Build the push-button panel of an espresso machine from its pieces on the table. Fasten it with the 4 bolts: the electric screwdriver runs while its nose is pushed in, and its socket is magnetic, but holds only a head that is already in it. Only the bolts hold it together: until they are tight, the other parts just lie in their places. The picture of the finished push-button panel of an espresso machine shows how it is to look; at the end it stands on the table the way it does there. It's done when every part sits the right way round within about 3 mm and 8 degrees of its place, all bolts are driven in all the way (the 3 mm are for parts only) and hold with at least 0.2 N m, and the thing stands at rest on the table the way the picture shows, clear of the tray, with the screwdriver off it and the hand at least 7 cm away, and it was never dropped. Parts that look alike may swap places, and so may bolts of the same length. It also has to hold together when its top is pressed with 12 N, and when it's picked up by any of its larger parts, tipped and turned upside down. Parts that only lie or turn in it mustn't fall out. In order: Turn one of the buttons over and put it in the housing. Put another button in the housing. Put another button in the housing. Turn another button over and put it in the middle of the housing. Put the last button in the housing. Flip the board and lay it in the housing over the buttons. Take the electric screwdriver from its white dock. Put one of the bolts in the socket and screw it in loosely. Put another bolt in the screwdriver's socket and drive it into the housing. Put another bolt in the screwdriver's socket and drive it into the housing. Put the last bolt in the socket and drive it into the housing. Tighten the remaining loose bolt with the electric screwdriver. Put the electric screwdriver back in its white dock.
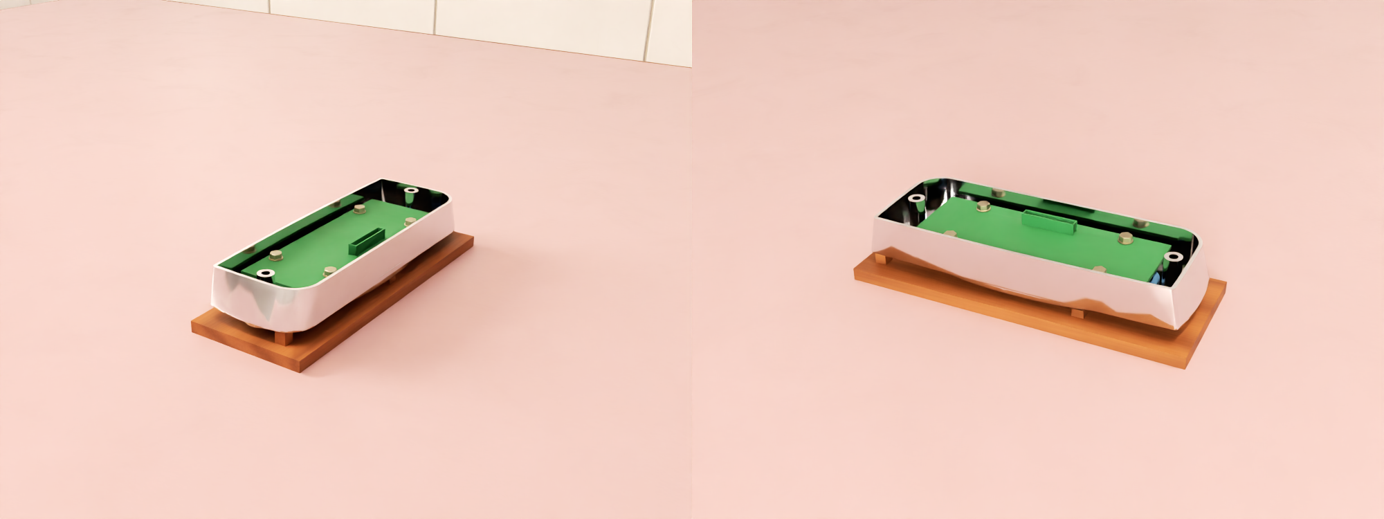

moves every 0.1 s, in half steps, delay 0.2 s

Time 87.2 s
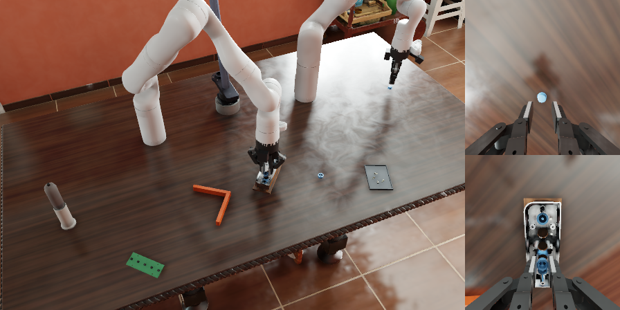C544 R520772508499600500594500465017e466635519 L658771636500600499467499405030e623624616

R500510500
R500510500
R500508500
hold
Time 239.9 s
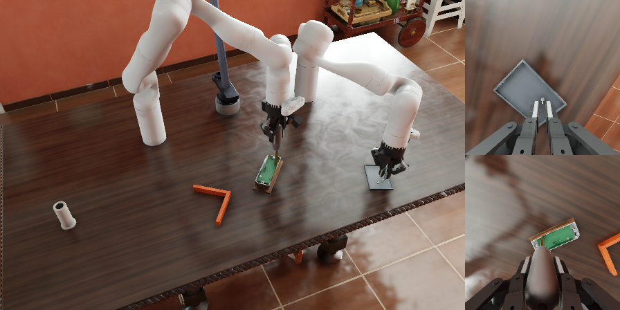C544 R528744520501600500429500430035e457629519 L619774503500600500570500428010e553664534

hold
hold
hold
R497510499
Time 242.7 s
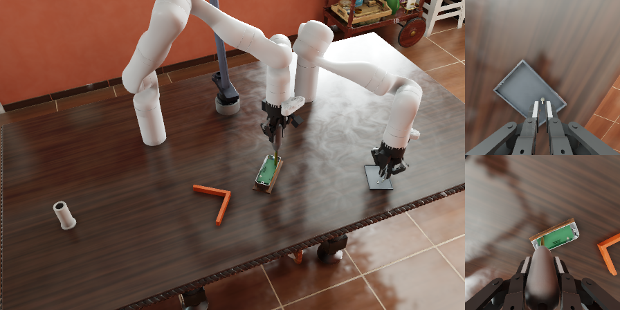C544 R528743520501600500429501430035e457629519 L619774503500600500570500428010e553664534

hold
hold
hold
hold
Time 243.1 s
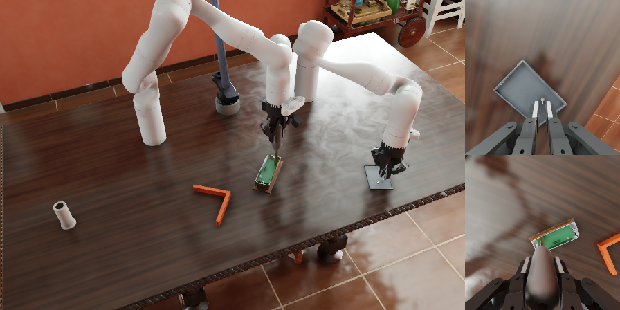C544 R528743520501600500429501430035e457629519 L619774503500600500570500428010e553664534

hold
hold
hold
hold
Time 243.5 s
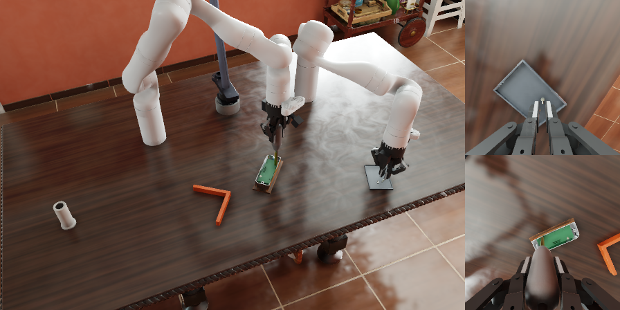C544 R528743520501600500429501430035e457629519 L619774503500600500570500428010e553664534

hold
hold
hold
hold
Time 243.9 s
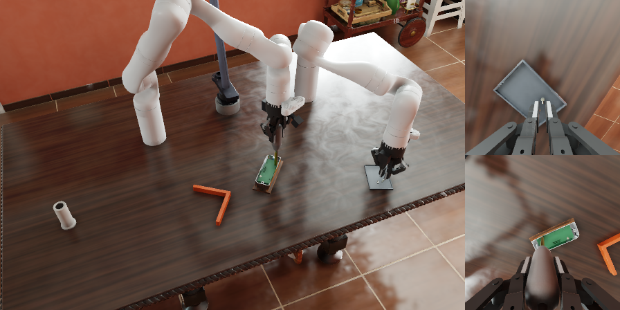C544 R528743520501600500429501430035e457629519 L619774503500600500570500428010e553664534

hold
hold
hold
hold
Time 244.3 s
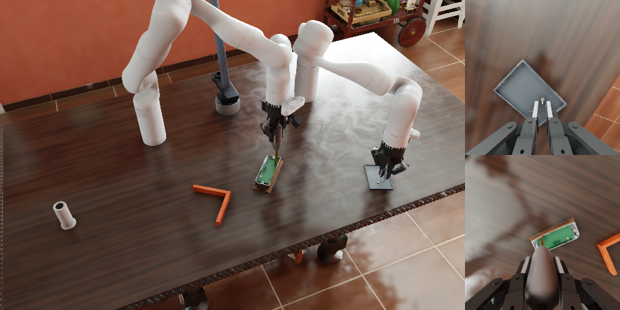C544 R528743520501600500429501430035e457629519 L619774503500600500570500428010e553664534

hold
hold
hold
hold
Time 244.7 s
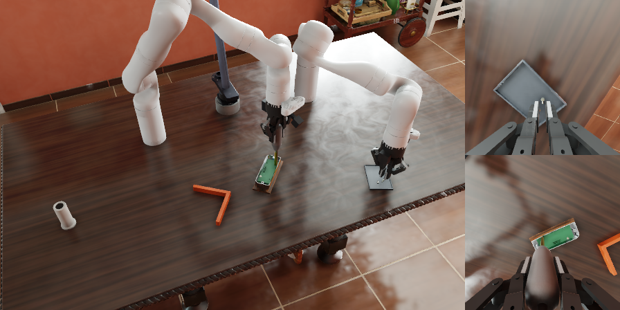C544 R528743520501600500429501430035e457629519 L619774503500600500570500428010e553664534

hold
hold
hold
hold
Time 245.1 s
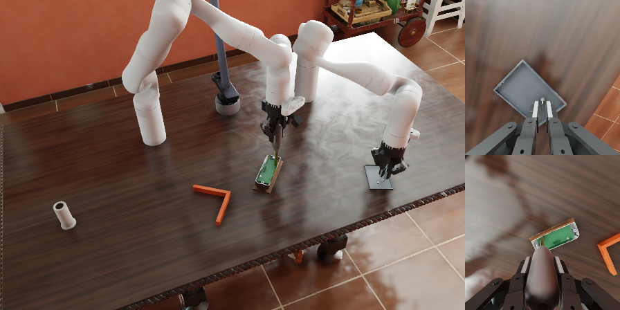C544 R528743520501600500429501430035e457629519 L619774503500600500570500428010e553664534

hold
hold
hold
hold
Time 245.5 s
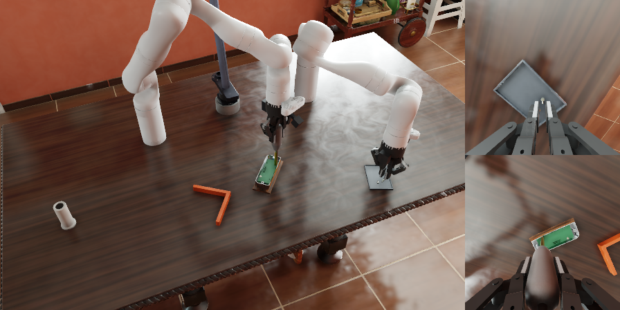C544 R528743520501600500429501430035e457629519 L619774503500600500570500428010e553664534

hold
hold
hold
hold
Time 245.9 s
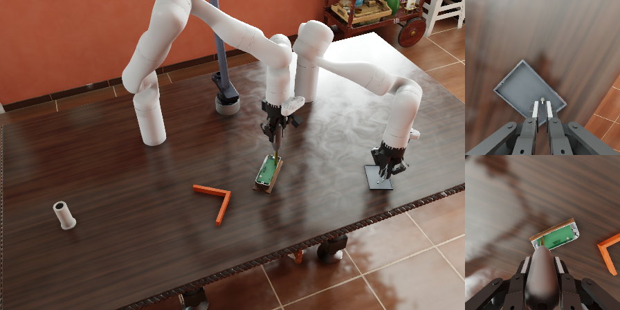C544 R528743520501600500429501430035e457629519 L619774503500600500570500428010e553664534

hold
hold
hold
hold
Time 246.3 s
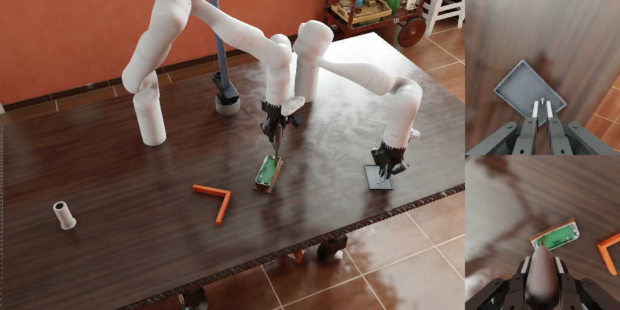C544 R528743520501600500429501430035e457629519 L619774503500600500570500428010e553664534

hold
hold
hold
hold
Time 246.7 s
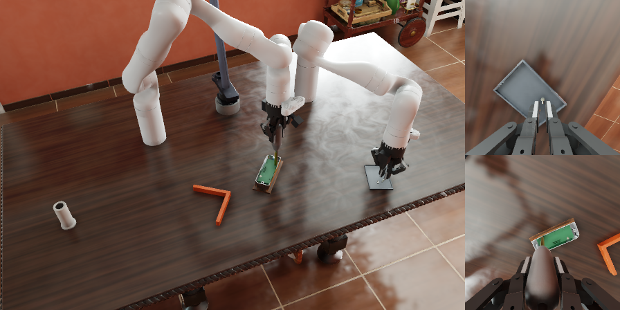C544 R528743520501600500429501430035e457629519 L619774503500600500570500428010e553664534

hold
hold
hold
hold
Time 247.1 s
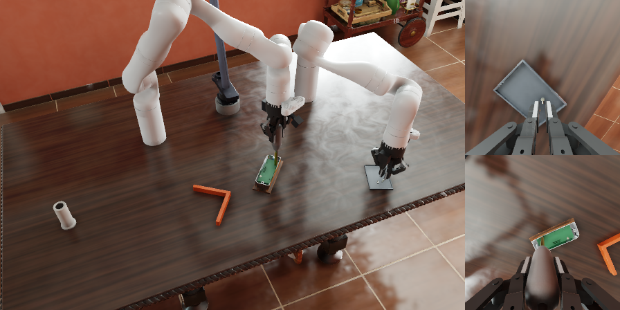C544 R528743520501600500429501430035e457629519 L619774503500600500570500428010e553664534

hold
hold
hold
hold
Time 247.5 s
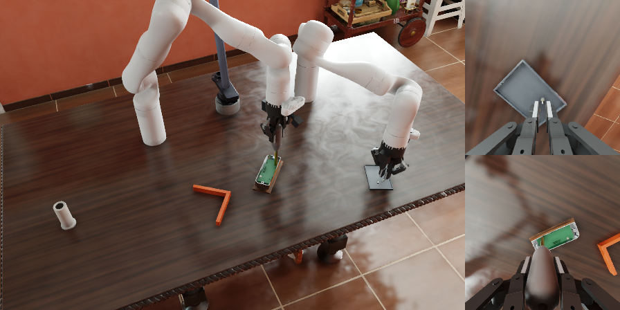C544 R528743520501600500429501430035e457629519 L619774503500600500570500428010e553664534

hold
hold
hold
hold
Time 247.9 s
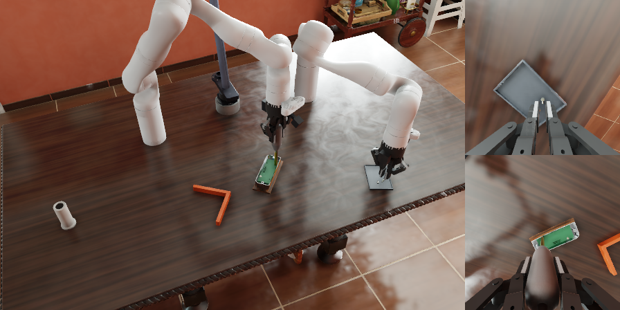C544 R528743520501600500429501430035e457629519 L619774503500600500570500428010e553664534

hold
hold
hold
hold
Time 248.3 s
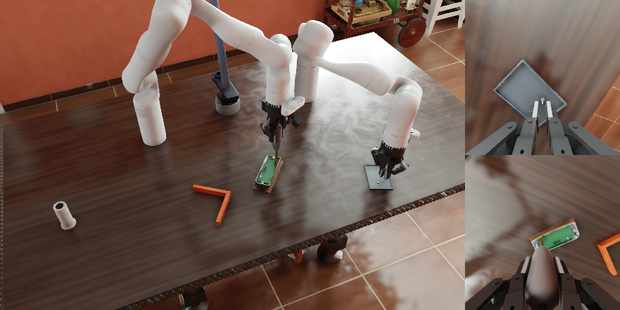C544 R528743520501600500429501430035e457629519 L619774503500600500570500428010e553664534

hold
hold
hold
hold
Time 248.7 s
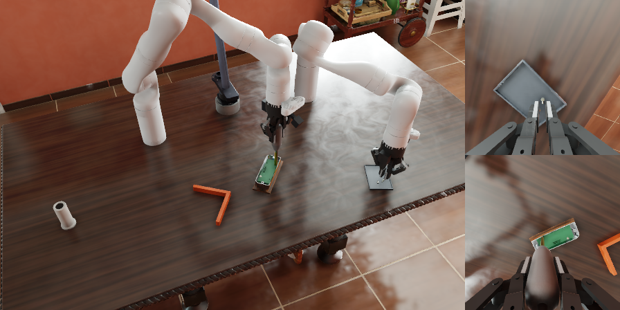C544 R528743520501600500429501430035e457629519 L619774503500600500570500428010e553664534

hold
hold
hold
hold
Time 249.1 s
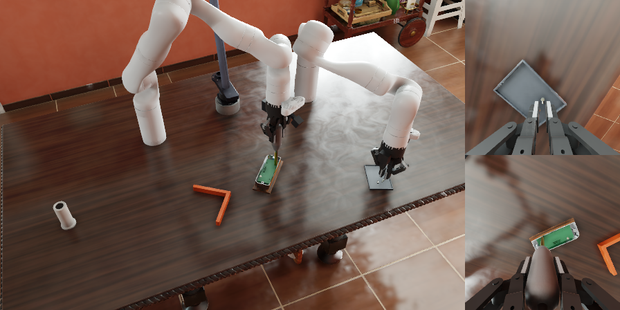C544 R528743520501600500429501430035e457629519 L619774503500600500570500428010e553664534

hold
hold
hold
hold
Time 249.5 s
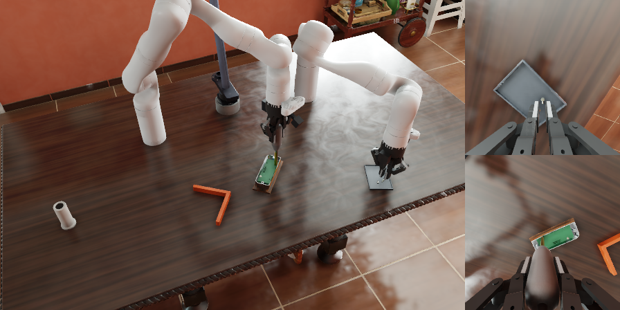C544 R528743520501600500429501430035e457629519 L619774503500600500570500428010e553664534

hold
R500504500
R499506496504500499500
R495506487511500496500
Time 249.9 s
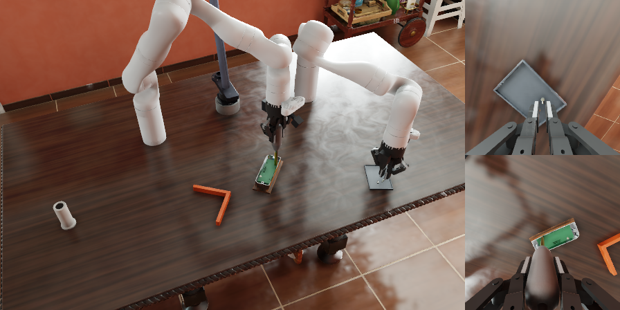C544 R528743520501600500429501430035e457629519 L619774503500600500570500428010e553664534

R492506479519500493500
R490508474524500491500
R489510470526500490500
R488512468528500490500e459540421
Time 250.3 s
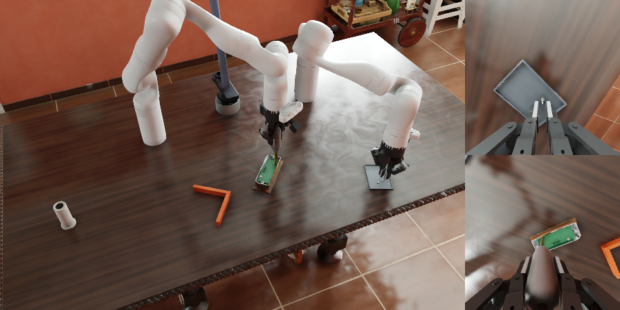C544 R526744517504599510429510430035e453630514 L619774503500600500570500428010e553664534

R488514468528500490500
R488514468528500490500
R489516470526500490500
R490516474523500492500
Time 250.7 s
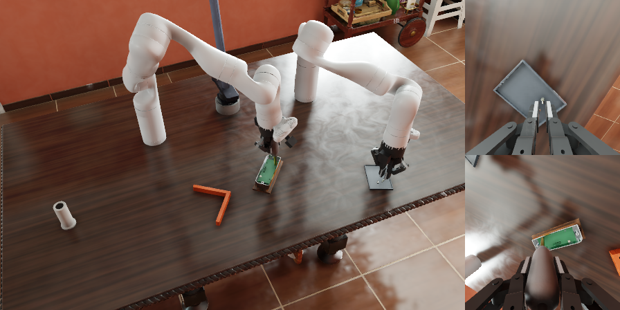C544 R524745510512595530431530434035e444638499 L619774503500600500570500428010e553664534

R492516479517502494500
R493514488511502496500
R495508493507500495500
R497500499
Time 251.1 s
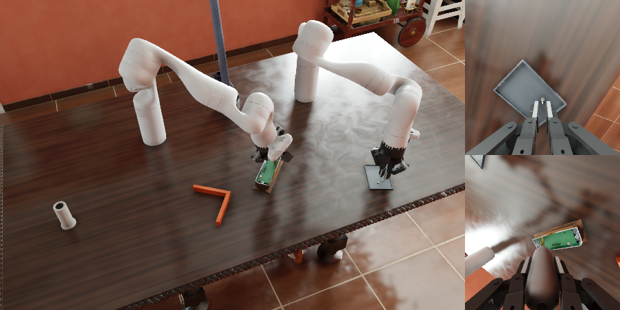C544 R522747505517587546433544441035e438648486 L619774503500600500570500428010e553664534

R501494502498500501500
R501490504
R503486501
R500484500
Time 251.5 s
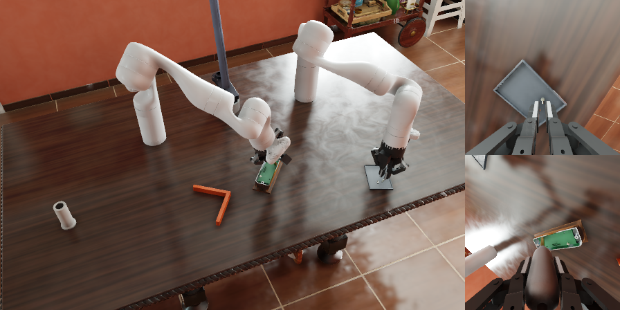C544 R522747504518586547433546441035e436649485 L619774503500600500570500428010e553664534

R499486498
hold
hold
hold
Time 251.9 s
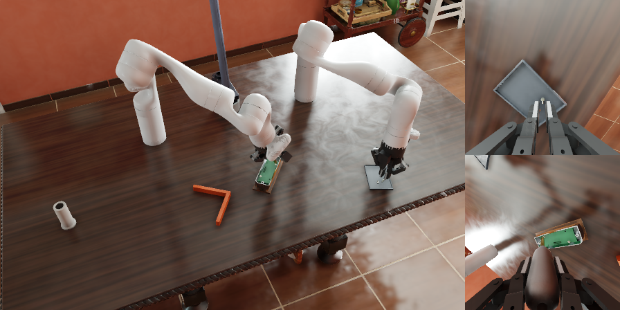C544 R522745504518587547433546441035e436648486 L619774503500600500570500428010e553664534

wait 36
L500502500
L500504500
L501508502
L501510502
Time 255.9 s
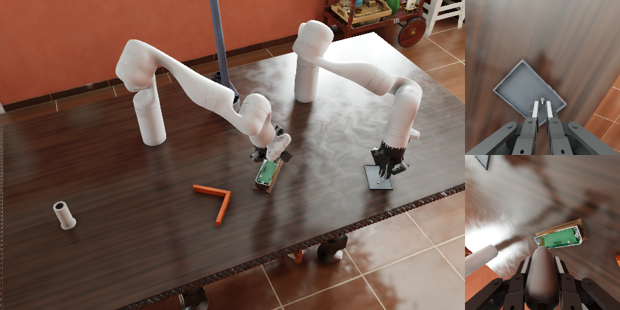C544 R522745504518586547433546441035e436648486 L619774503500600500570500428010e553664534

L501510502
L500510500
L502510499
L502510499
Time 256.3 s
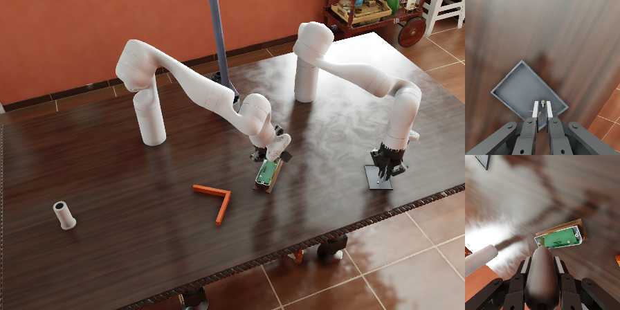C544 R522745504518586547433546441035e436648486 L619776503500600500570500428010e553665533

L502510499
L500510500
L500510500
L499508498
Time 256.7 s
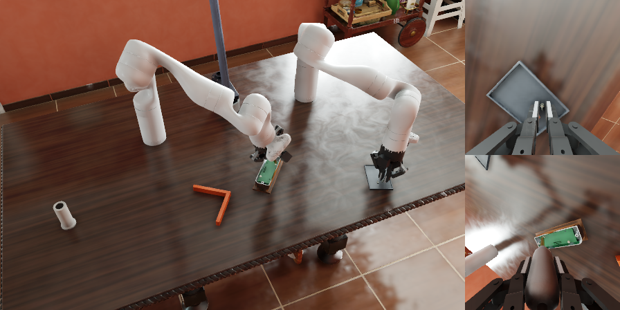C544 R522745504518586547433546441035e436648486 L619778503500600500570500428010e554666533

L499508498
L500500500
hold
hold
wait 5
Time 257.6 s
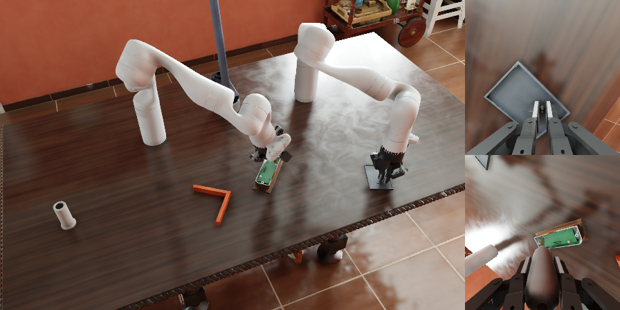C544 R522745504518586547433546441035e436648486 L619779503500600500570500428010e554666533

L498500501500500500496
hold
L497500499500500500496
L499500498
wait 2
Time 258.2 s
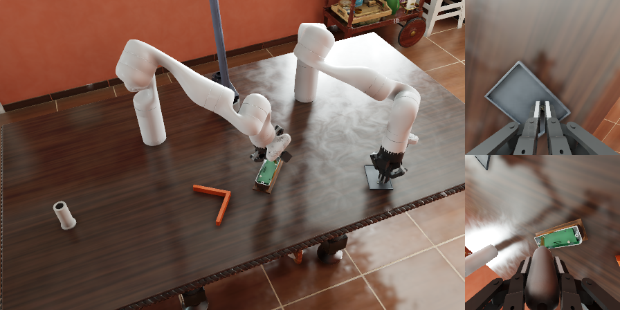C544 R522745504518586547433546441035e436648486 L619779503500600500570500428006e554666533

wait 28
L500494500
L501488502
L499484509
L497490516
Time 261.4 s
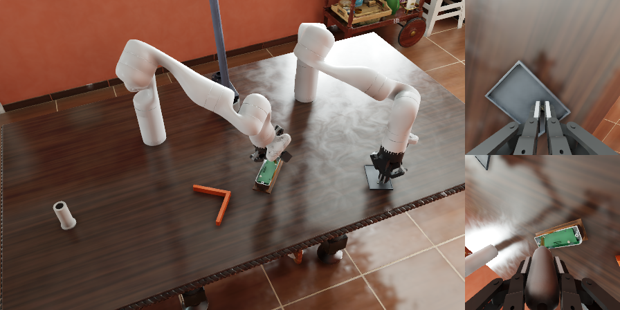C544 R522745504518586547433546441035e436648486 L619779503500600500570500428006e554666533

L499498520
L499506520
L498512513
L499514504
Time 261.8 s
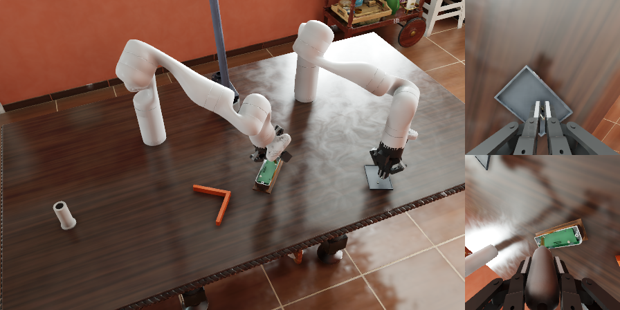C544 R522745504518586547433546441035e436648486 L619777506500600500570500428006e553663534

L501510502
hold
hold
hold
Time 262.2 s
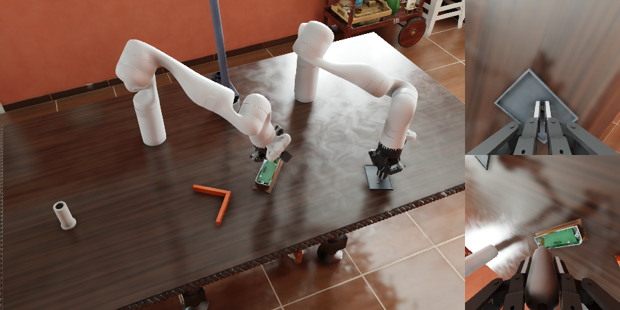C544 R522745504518586547433546441035e436648486 L619779507500600500570500428006e553664534

hold
L500500500500500500504
hold
hold
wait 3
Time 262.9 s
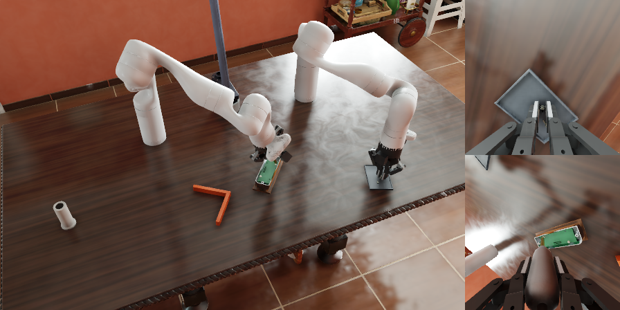C544 R522745504518586547433546441035e436648486 L619779507500600500570500428010e553664534

L500498500
L499490498499500503500
L497480497494500507503
L495474493483500517500
L493476492475500526500
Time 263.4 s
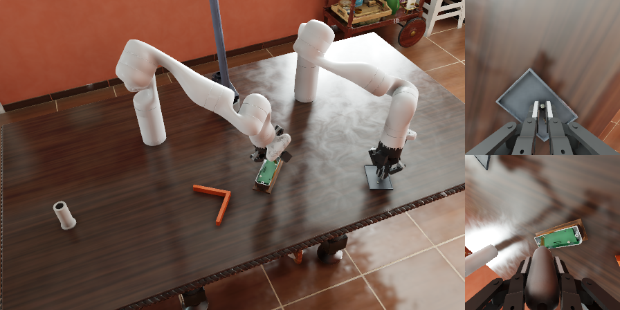C544 R522745504518586547433546441035e436648486 L619778507499600499570500428010e554663534

L498480494477498523496e564466519
L493486494483498517500
L497494497491500510500
hold
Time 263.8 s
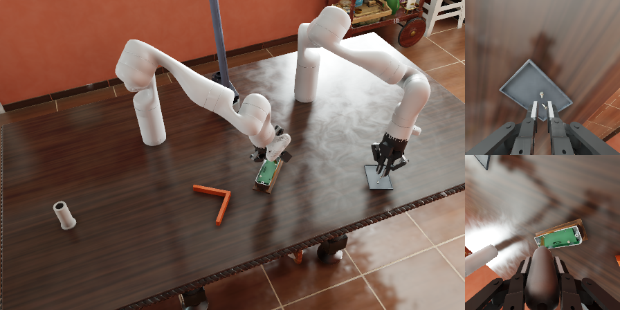C544 R522745504518586547433546441035e436648486 L617773506484597484570500429012e565655538

L500500500
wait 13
L500502500
L500506500500498500500
L498510501
